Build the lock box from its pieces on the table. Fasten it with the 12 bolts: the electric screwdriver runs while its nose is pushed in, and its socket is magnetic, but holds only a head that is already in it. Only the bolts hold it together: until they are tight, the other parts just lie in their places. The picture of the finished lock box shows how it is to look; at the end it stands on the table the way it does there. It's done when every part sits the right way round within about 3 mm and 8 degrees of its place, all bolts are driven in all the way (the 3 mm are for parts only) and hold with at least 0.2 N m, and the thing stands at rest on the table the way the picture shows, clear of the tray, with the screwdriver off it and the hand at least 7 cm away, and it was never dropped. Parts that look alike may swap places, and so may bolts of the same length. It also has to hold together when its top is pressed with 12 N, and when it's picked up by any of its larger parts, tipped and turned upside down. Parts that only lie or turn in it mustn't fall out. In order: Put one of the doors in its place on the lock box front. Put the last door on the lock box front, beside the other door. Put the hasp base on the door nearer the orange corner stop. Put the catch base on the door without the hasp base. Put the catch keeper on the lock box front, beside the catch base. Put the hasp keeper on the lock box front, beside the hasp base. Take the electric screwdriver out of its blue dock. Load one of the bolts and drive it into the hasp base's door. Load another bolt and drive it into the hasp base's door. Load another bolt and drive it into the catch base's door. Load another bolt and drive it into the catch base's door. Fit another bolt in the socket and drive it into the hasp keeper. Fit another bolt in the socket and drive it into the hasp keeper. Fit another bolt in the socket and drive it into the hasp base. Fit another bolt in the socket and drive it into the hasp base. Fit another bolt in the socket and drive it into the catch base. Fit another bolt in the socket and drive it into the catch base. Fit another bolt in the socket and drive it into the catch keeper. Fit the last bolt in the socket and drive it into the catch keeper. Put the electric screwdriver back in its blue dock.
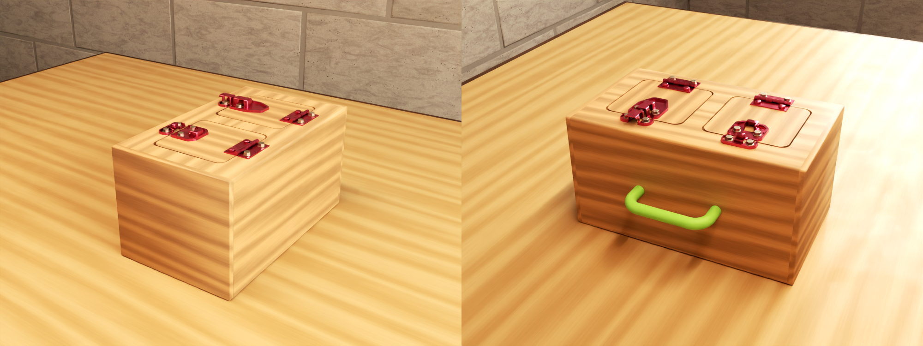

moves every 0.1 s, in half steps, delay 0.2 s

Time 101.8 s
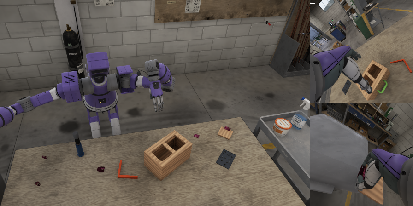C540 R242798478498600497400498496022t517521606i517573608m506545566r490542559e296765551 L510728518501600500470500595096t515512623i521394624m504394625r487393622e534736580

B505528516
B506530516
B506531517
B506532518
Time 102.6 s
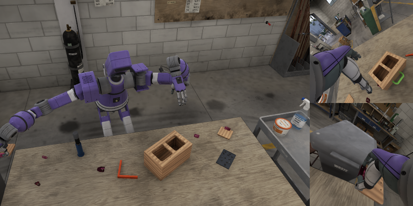C540 R283798466499600496401498485022t517521606i517573608m506545566r490542559e329765544 L546728533501600500460500592096t515512623i521394624m504394625r487393622e563736598

B506536520
B507538521
B507539521
B507540522
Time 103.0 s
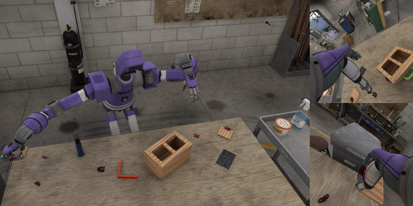C540 R308798461499600496402498479022t517521606i517573608m506545566r490542559e349765541 L566728544501600500455500589096t515512623i521394624m504394625r487393622e579736609

B507540522
B507540522
B507540522
B507540522
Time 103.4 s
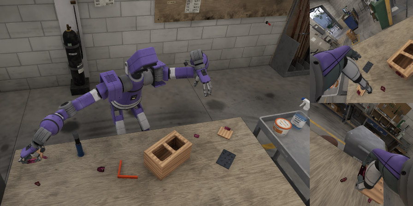C540 R335798457499600496404498473022t517521606i517573608m506545566r490542559e371765540 L587728557501600500449500586096t515512623i521394624m504394625r487393622e596736623

B507541522
B507541522
B507541523
B507541523
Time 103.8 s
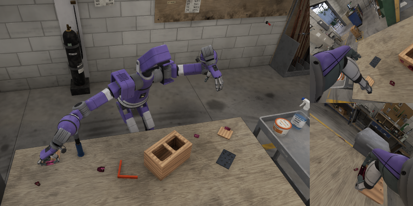C540 R363798456499600496406498467022t517521606i517573608m506545566r490542559e394765541 L608728572501600500443500582096t515512623i521394624m504394625r487393622e612736638

B507541523
B507542523
B507541522
B507540522
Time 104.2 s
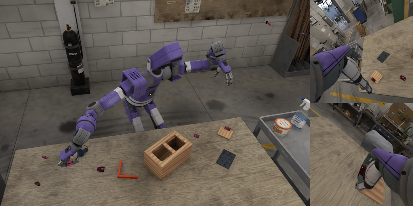C540 R392798455500600496408498460022t517521606i517573608m506545566r490542559e416765542 L628728589501600500438500578096t515512623i521394624m504394625r487393622e627736655

B507540522
B507540522
B507540522
B507539522
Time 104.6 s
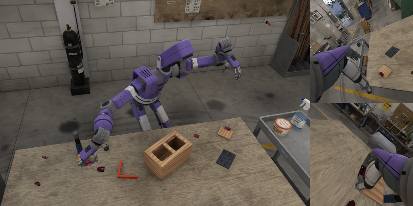C540 R419798457500600496411498454022t517521606i517573608m506545566r490542559e438765545 L646728605501600500433500574096t515512623i521394624m504394625r487393622e641736672

B507538521
B507538521
B506537520
B506535519
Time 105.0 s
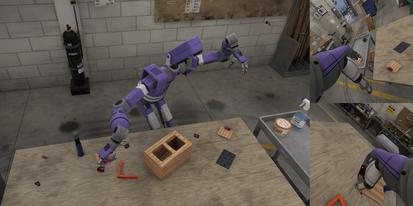C540 R446798460500600496414498448022t517521606i517573608m506545566r490542559e459765550 L663728623501600500428500569096t515512623i521394624m504394625r487393622e653736689

B506534519
B506533519
B506532518
B506532517
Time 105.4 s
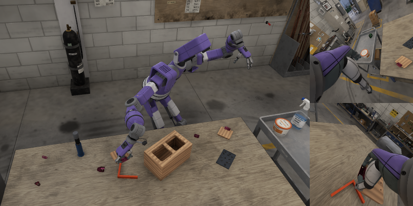C540 R470798465500600496418498444022t517521606i517573608m506545566r490542559e477765555 L677728640501600500424500565096t515512623i521394624m504394625r487393622e663736706

B505531516
B505528515
B505528516
B505526515
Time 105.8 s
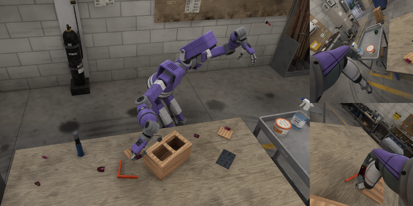C540 R490798471500600496420498439022t517521606i517573608m506545566r490542559e493765561 L688728656501600500421500561096t515512623i521394624m504394625r487393622e671736720

B504524514
B504523513
B504522512
B504521511
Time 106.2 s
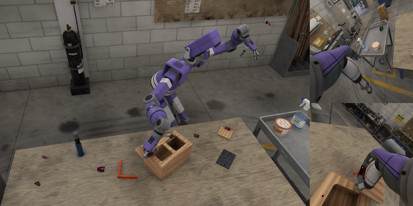C540 R507798475501600496423498436022t517521606i517573608m506545566r490542559e506765565 L696728669501600501418500558096t515512623i521394624m504394625r487393622e677736733

B504519510
B503518510
B503516509
B503514508
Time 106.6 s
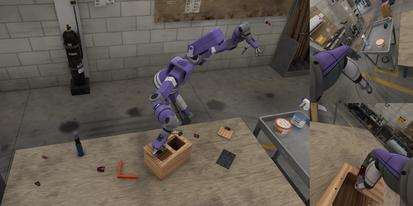C540 R520798480501600496425498434022t517521606i517573608m506545566r490542559e516765570 L703728679501600501417500555096t515512623i521394624m504394625r487393622e682736742

B502512506
B502510505
B502508505
B501507504
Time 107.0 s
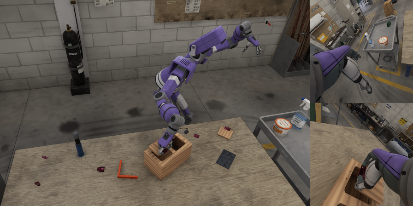C540 R527798483501600496427498432022t517521606i517573608m506545566r490542559e522765573 L707728686501600501415500553096t515512623i521394624m504394625r487393622e684736749

B501506503
hold
hold
hold
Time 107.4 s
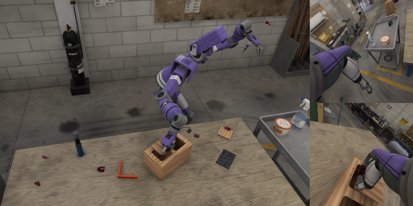C540 R531798484501600496427498431022t517521606i517573608m506545566r490542559e525765574 L709728689501600501415500553096t515512623i521394624m504394625r487393622e685736751

hold
hold
hold
R500500500
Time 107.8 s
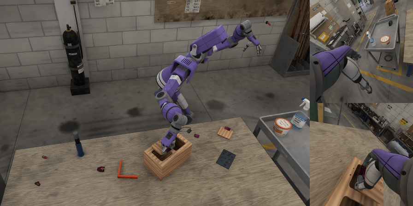C540 R531798484501600496427498431022t517521606i517573608m506545566r490542559e525765574 L708728689501600501415500553096t515512623i521394624m504394625r487393622e685736751

hold
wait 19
R500504496504498498500
R501510488506498495500
R503514483508498489500
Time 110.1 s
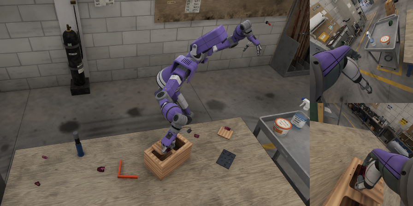C540 R531799484502600497428499431022t517521606i517573608m506545566r490542559e525765574 L708728689501600501415500553096t515512623i521394624m504394625r487393622e685736751

R503518483510496489500
R502518481510496489500
R498514486506498493500e523488487
R497512493503500496500
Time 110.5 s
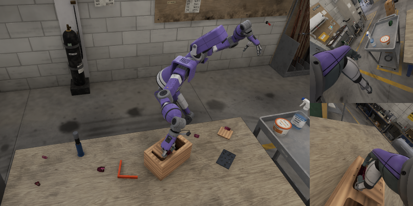C540 R532803480509599505430510430022t517521606i517573608m506545566r490542559e529758570 L708728689501600501415500553096t515512623i521394624m504394625r487393622e685736751

R499518498
R497512495
R496510495496500502500
R495508498495500504500
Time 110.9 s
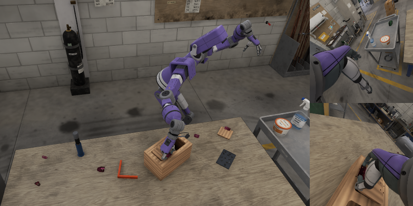C540 R532806479511599506430512430022t517521606i517573608m506545566r490542559e532759569 L708728689501600501415500553096t515512623i521394624m504394625r487393622e685736751

R496506500493502510500
R496508502492502512500
R499510503494502511500t499504499
R499512503500502509500
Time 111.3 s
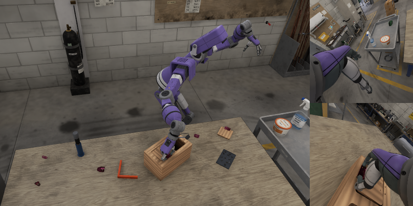C540 R531807479505600501429505430023t518521607i517572608m506545566r490542559e529760570 L709728689501600501415500553096t515512623i521394624m504394625r487393622e685736751

R499516503506500508500
R501520502511500508500
R501522502511500508500
R503524501507500506500
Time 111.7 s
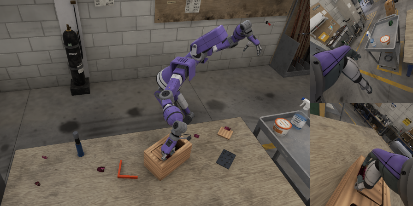C540 R531808479499600503428501430023t518521606i517573607m506545566r490542559e532760569 L709728689501600501415500553096t515512623i521394624m504394625r487393622e685736751

R501522502506500504500
R501522502
hold
hold
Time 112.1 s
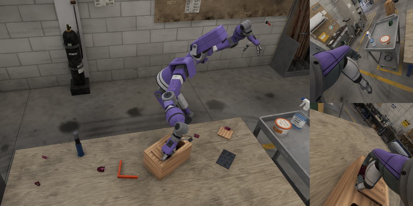C540 R531808479496600506428501430023t517521606i517573607m506545566r490542559e535762568 L709728689501600501415500553096t515512623i521394624m504394625r487393622e685736751

hold
hold
R501516502
R501512502
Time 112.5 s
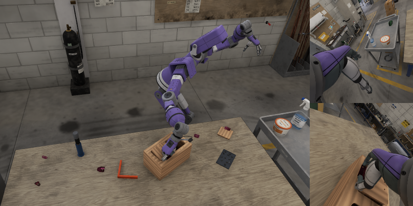C540 R531809479496600506428501430023t517521606i517574607m506545566r490542559e535762568 L709728689501600501415500553096t515512623i521394624m504394625r487393622e685736751

R500508500
R500506500
hold
R503504501
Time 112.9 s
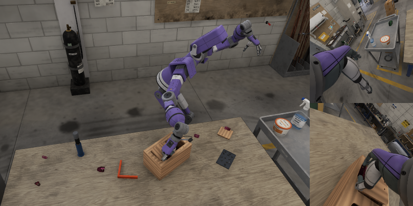C540 R531808479496600506429501430023t516521606i517573607m506545566r490542559e535762568 L708728689501600501415500553096t515512623i521394624m504394625r487393622e685736751

hold
hold
hold
hold
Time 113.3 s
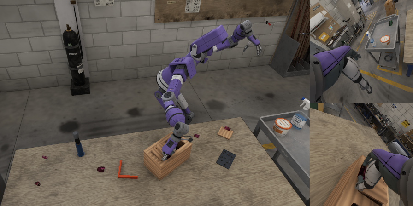C540 R531808479496600506429501430023t516521606i517573607m506545566r490542559e535762568 L708728689501600501415500553096t515512623i521394624m504394625r487393622e685736751

hold
hold
hold
hold
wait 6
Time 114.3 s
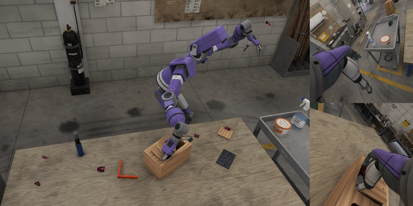C540 R531808479496600506429501430022t516521606i517573607m506545566r490542559e535761568 L708728689501600501415500553096t515512623i521394624m504394625r487393622e685736751

hold
R500506500
hold
hold
R501504502
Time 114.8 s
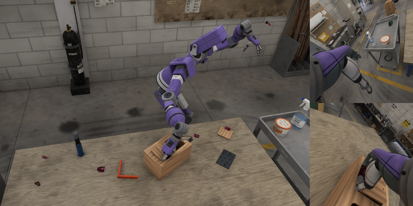C540 R531808479496600506429501430022t516521606i517573607m506545566r490542559e535762568 L709728689501600501415500553096t515512623i521394624m504394625r487393622e685736751

R504504503
R504504503
R504502503
R501502502
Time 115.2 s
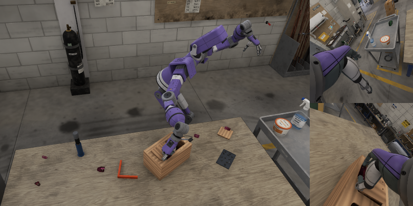C540 R531808479496600506429501430022t516521606i517573607m506545566r490542559e534761568 L708728689501600501415500553096t515512623i521394624m504394625r487393622e685736751

R498502501
R496502502
R496502500
R496500497
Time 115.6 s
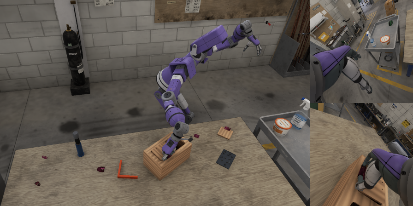C540 R531808480496600506429502430022t516521606i517573608m506545566r490542559e534761568 L709728689501600501415500553096t515512623i521394624m504394625r487393622e685736751

R500500496
hold
hold
hold
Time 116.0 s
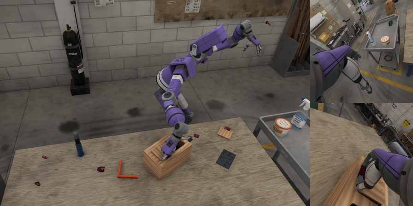C540 R531808479496600507428502430023t516521607i517573608m506545566r490542559e535761568 L708728689501600501415500553096t515512623i521394624m504394625r487393622e685736751

R504500498
hold
R504502500
R503500501
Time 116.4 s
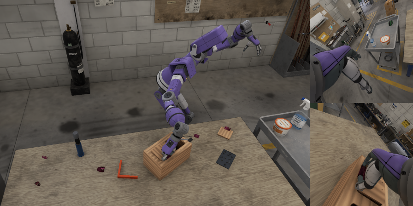C540 R531808479496600507428502430023t516521607i516573608m506545566r490542559e535761568 L708728689501600501415500553096t515512623i521394624m504394625r487393622e685736751

hold
hold
hold
hold
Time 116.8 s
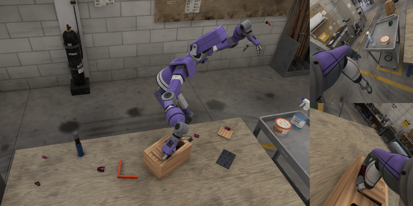C540 R531808479496600506428502430022t516521607i516573608m506545566r490542559e535761568 L708728689501600501415500553096t515512623i521394624m504394625r487393622e685736751

hold
hold
Re512528501
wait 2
R498502501
hold
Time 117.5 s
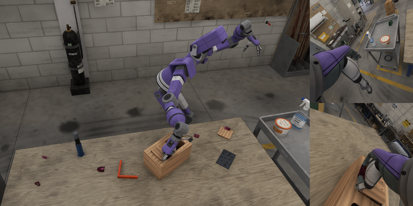C540 R532808479496600506429502430022t516521607i517573608m506545566r490542559e536765568 L709728689501600501415500553096t515512623i521394624m504394625r487393622e685736751

hold
hold
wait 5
Re505506502
hold
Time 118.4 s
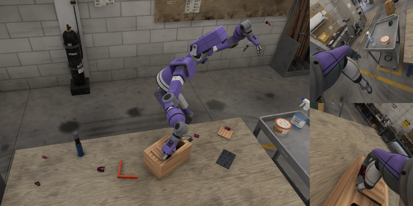C540 R531808479496600507429502430022t516521606i517573608m506545566r490542559e536765568 L708728689501600501415500553096t515512623i521394624m504394625r487393622e685736751

hold
hold
hold
hold
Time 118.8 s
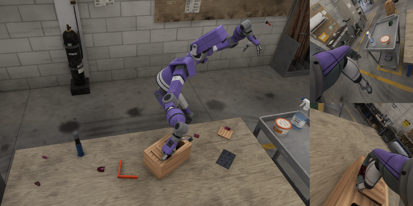C540 R531808479496600506429502430022t516521606i517573608m506545566r490542559e537766568 L708728689501600501415500553096t515512623i521394624m504394625r487393622e685736751

hold
hold
hold
hold
hold
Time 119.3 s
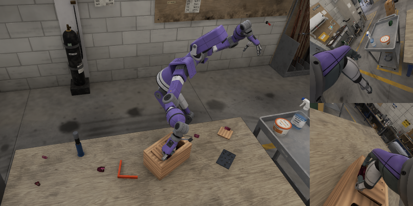C540 R531808479496600506429502430022t516521606i517573608m506545566r490542559e537766568 L708728689501600501415500553096t515512623i521394624m504394625r487393622e685736751

hold
hold
R503500501
R504500503
R504500503
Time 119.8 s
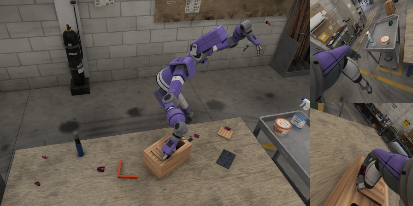C540 R531808479496600507429502430019t516524605i517572608m506545566r490542559e537766568 L708728689501600501415500553096t515512623i521394624m504394625r487393622e685736751

hold
R501500502
R496500502
R494500501
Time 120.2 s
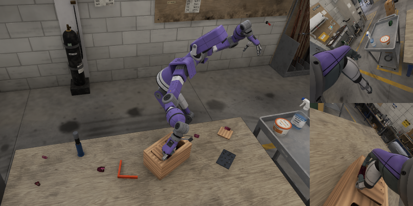C540 R532808480496600507429502430019t516524605i517572608m506545566r490542559e536766569 L708728689501600501415500553096t515512623i521394624m504394625r487393622e685736751

R495500498
R497502495
R501500493t500501500i500498499
R501500493t501502500
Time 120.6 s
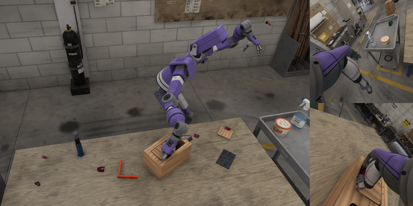C540 R531808480496600507429502430018t516524605i517570607m506545566r490542559e537765568 L708728689501600501415500553096t515512623i521394624m504394625r487393622e685736751

hold
R500500500t501502500i500498500
hold
hold
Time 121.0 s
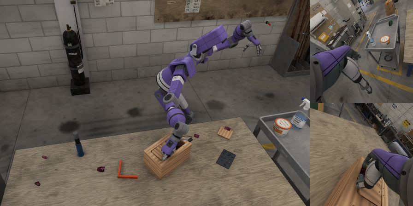C540 R531807479496600507429502430015t517526605i517569606m506545566r490542559e538765568 L708728689501600501415500553096t515512623i521394624m504394625r487393622e685736751

Rt500501500i500498500
Rt500502500i500498500
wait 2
Rm500499501r500499501
Rt500499500i500499500m500499502r500499502
Rt500499501m500499503
Rm500500503r500499502
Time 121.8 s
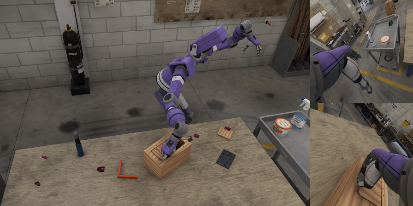C540 R531807479496600507429502430011t517529605i517567607m506544567r490541560e538765568 L708728689501600501415500553096t515512623i521394624m504394625r487393622e685736751

R500502500t500499501m500500503r500500502
Rr500500502
Rm500500502r500500502
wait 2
Rm500500501r500500501
hold
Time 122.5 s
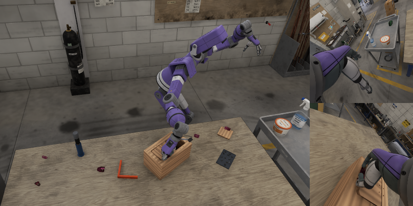C540 R531807479496600507429502430012t517528605i517567607m506543572r490541564e538765568 L708728689501600501415500553096t515512623i521394624m504394625r487393622e685736751

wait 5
Rt500498500i500501500
Rt500499500i500500501
Rt500498501i500501501
Rt500498501m500500502r500499502
Ri500501500
Rr500500501
Rt501498502
hold
Rt501497502
R503502501
R504502505
R499500498t500498501
